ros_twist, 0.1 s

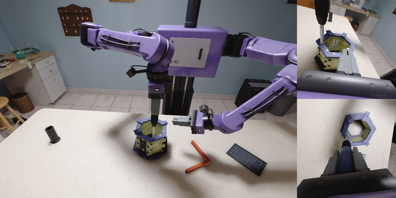R 470 -129 299, -1 0 -100, -100 -7 1, 35. L 402 -40 184, -23 -92 -31, -97 20 11, 2. Base. Camera 889 -95 620, -82 -12 -56, -15 99 1

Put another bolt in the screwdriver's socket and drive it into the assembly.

right_twist: {linear: {x: 0.001, y: -0.001, z: 0.004}, angular: {x: 0.00, y: 0.00, z: 0.00}}
right_gripper: {position: 0.025}
left_twist: {linear: {x: 0.014, y: -0.076, z: -0.060}, angular: {x: -0.14, y: -0.19, z: -0.05}}
left_gripper: {position: 0.003}
cmd_vel: {linear: {x: 0.000, y: 0.000}, angular: {z: 0.00}}
